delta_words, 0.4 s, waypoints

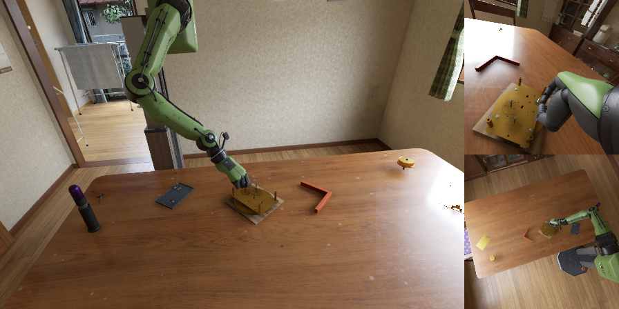R 4 578 741, 19 96 18, 66 1 -75, 0, tips 18 39 106, 19 55 108, 7 45 63, -10 43 56. Base. Camera 1440, -3 51 86, 100 6 0

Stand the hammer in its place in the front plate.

R down 10 cw 1t500504498i501494497m500499501r500500500 B500500500
